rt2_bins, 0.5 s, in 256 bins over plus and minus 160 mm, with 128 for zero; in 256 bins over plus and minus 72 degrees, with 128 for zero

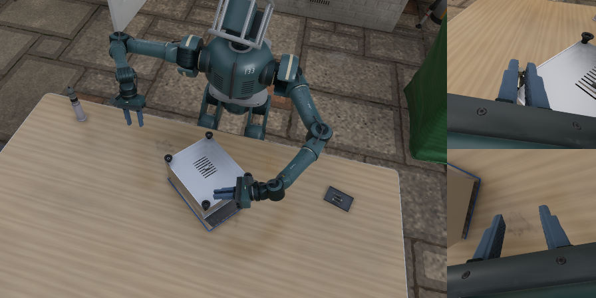R 376 -358 205, 32 18 -93, -5 -98 -21, 46. L 629 57 233, 17 -94 -30, -98 -13 -17, 10. Base. Camera 1210 154 1332, -58 -9 -81, -23 97 6

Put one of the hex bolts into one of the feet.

0 128 128 128 128 128 128 149 136 110 111 125 130 128 254 128 128 128
